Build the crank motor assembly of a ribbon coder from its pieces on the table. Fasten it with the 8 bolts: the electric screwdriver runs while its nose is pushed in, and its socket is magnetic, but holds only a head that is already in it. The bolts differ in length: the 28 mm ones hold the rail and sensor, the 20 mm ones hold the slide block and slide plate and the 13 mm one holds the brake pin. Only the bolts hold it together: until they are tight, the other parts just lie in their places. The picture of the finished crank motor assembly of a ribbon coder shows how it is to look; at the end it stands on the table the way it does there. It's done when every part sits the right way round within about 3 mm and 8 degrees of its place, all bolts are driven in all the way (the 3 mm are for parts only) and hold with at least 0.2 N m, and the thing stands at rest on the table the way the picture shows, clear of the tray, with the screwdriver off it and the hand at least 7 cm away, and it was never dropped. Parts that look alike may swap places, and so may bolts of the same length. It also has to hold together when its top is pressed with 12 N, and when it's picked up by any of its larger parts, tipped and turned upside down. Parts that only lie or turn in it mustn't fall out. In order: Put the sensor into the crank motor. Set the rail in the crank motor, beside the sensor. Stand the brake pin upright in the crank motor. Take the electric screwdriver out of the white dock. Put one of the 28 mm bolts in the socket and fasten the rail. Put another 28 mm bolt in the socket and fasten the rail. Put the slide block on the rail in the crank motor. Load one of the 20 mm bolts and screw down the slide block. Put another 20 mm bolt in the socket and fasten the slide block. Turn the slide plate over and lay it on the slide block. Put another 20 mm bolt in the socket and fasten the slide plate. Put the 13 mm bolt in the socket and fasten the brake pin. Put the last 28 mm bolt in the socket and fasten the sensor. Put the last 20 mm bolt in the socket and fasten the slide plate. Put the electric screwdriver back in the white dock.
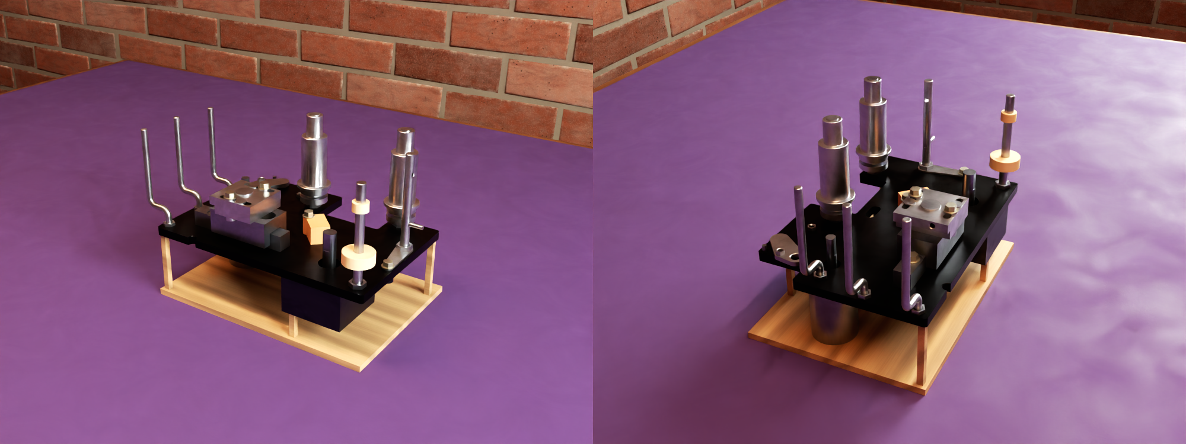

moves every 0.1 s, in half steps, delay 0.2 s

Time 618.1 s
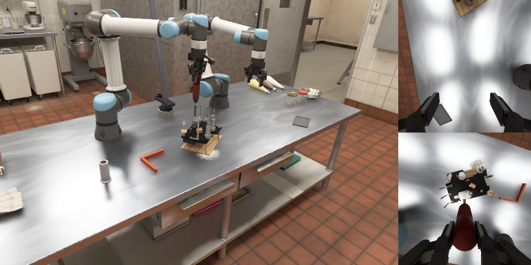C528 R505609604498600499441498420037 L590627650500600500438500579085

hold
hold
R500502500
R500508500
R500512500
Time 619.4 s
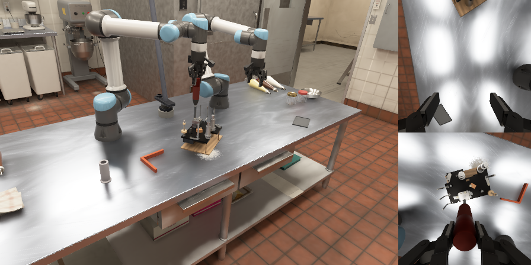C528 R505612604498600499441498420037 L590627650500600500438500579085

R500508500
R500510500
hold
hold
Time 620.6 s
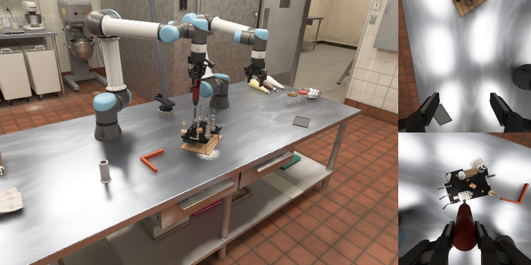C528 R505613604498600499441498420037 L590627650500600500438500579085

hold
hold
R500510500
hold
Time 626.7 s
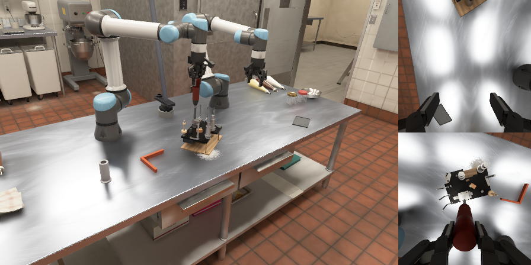C528 R505612604498600499441498420037 L590627650500600500438500579085

R451466447
R438486431500500500500
R432496422
R432498422
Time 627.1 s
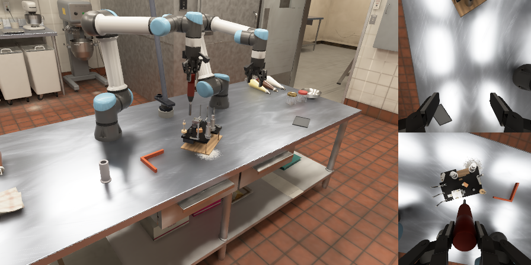C528 R495605593499600500441499420037 L590627650500600500438500579085

R431500421
R432500422
R432500422
R432498422
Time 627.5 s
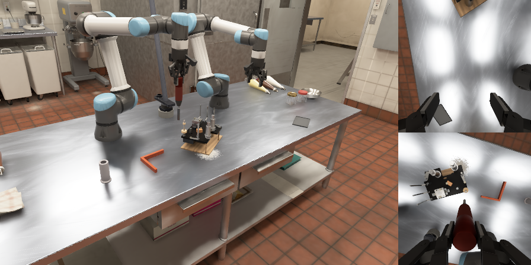C528 R482606578499600501441500420037 L590627650500600500438500579085

R429498419
R430496421
R430498421
R431500421
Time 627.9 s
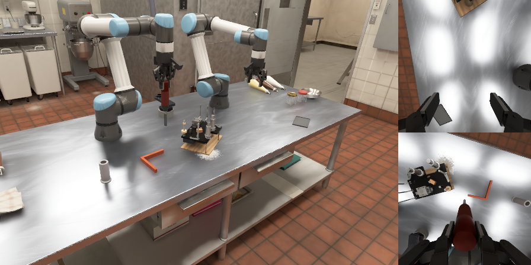C528 R465606559499600501441500420037 L590627650500600500438500579085

R431502421
R431500421
R429500424501500502500
R427498425
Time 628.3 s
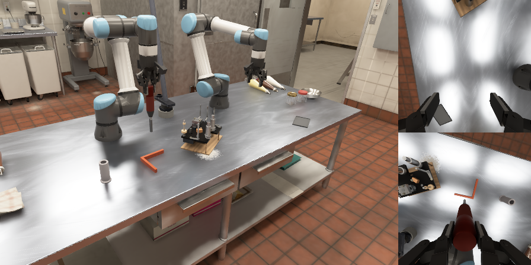C528 R450606542499600501441500420037 L590627650500600500438500579085

R425498421
R428496418
R431496419
R431498421
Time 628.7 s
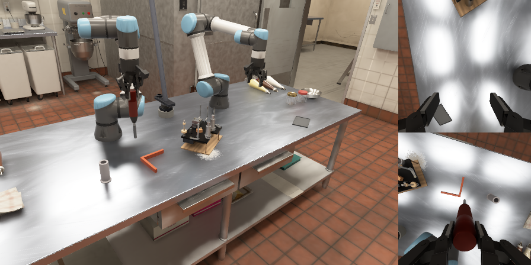C528 R434607525500600502441501420037 L590627650500600500438500579085

R432500422
R435500423
R442502431
R449504437
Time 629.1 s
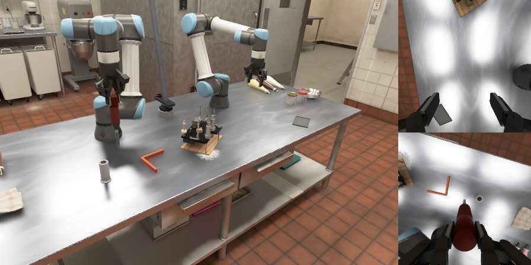C528 R419607509500600502441501420037 L590627650500600500438500579085

R463512455
R477520471
R488524483
R497522493
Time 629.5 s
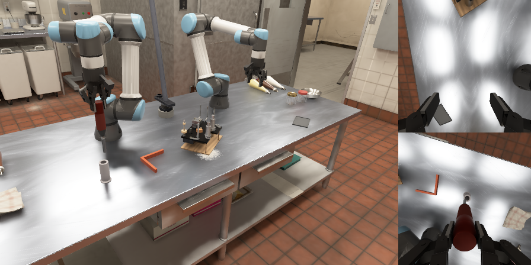C528 R411609499499600502441501420037 L590627650500600500438500579085

R499512498
R500502500
hold
hold
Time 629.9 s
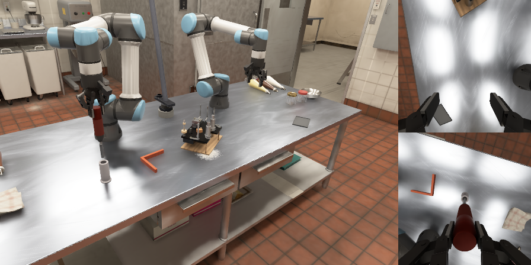C528 R410613497499600502441501420037 L590627650500600500438500579085

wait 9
R500500500
R500512500
R499528498
R500540500
R500544500
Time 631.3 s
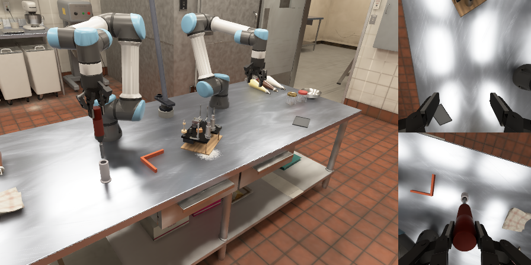C528 R410615497499600501441501420037 L590627650500600500438500579085

R500546500
R500550500
R502548499
R502544499
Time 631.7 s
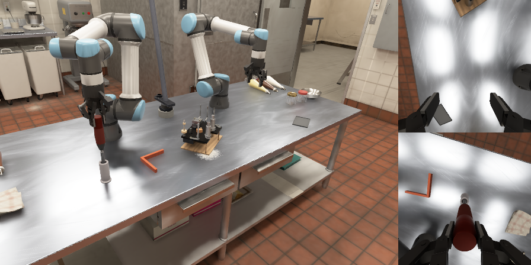C528 R410626497499600502441501420037 L590627650500600500438500579085

R502536499
R500526500
R500512500
R500502500
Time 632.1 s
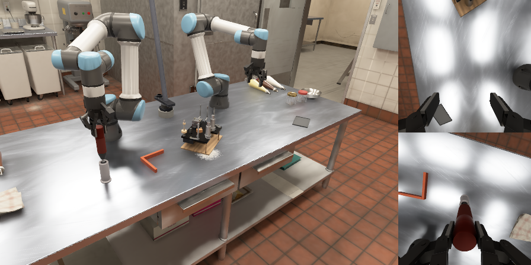C528 R410635497499600502441501420037 L590627650500600500438500579085

hold
hold
hold
hold
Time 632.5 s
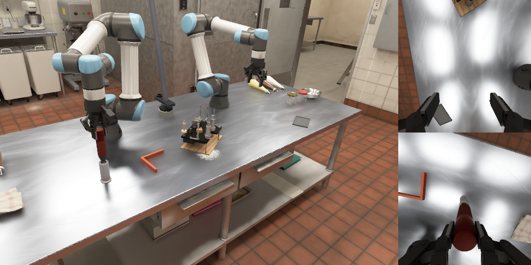C528 R410637497499600502441501420037 L590627650500600500438500579085

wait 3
R499500503
R497506503
R497508503
R499510503
R501510502
R501510502
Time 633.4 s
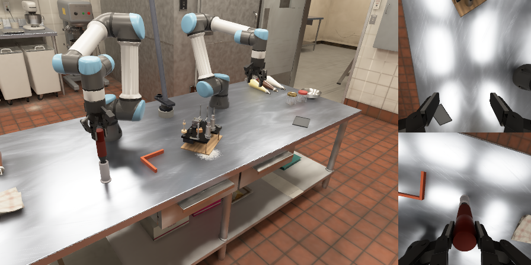C528 R410638497499600501441501420037 L590627650500600500438500579085

R500508500
R500508500
R500506500
R500498500
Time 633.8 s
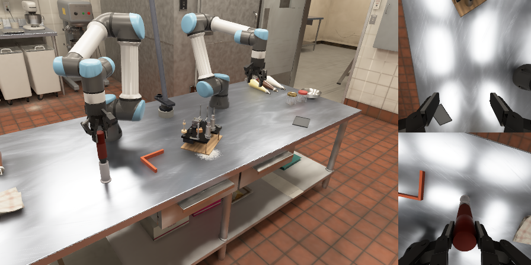C528 R410641497499600501441501420037 L590627650500600500438500579085

hold
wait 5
R498500501500500500523
hold
hold
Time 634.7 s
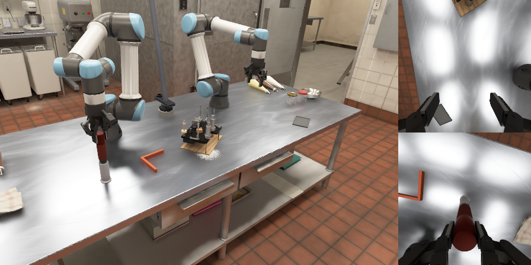C528 R410641497499600501441501420038 L590627650500600500438500579085

R501500502
hold
hold
hold
